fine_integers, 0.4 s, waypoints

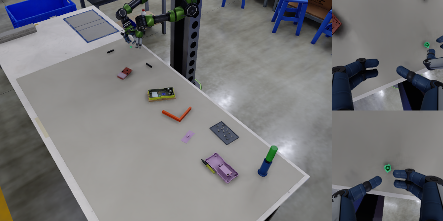R 341 -100 791, -1 4 -100, 25 -97 -4, 22, tips 0 -20 130, 12 19 131, -12 19 130. L 366 45 855, 17 -6 -98, -50 -86 -4, 34, tips 0 26 130, 12 -25 130, -12 -25 131. Base. Camera 1226 1579 1995, -41 -56 -73, -81 59 0
34127,-9963,79125,-30749,-3887,9,2195,0,-2014,12962,1152,1877,13058,-1152,1904,13030,36629,4486,85510,30099,-8150,2758,3435,0,2607,12962,1151,-2534,13040,-1151,-2542,13052,0,0,0

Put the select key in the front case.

34727,-9926,75809,-30762,-3756,46,2220,0,-1995,12967,1151,1871,13069,-1152,1929,13042,36643,4485,85503,30103,-8148,2763,3408,0,2613,12956,1151,-2542,13032,-1152,-2550,13044,0,14,0
